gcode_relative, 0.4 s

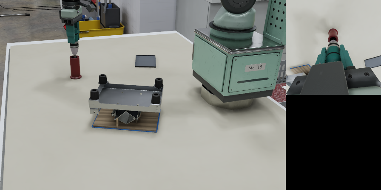R 519 -342 169, 1 0 -100, -50 -87 0, 35. Camera 674 1009 591, -28 -85 -45, -95 31 2

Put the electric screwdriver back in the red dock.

G91 G1 X0.1 Y0.1 Z-15.6 A0.0 B0.0 C0.0 S0.4
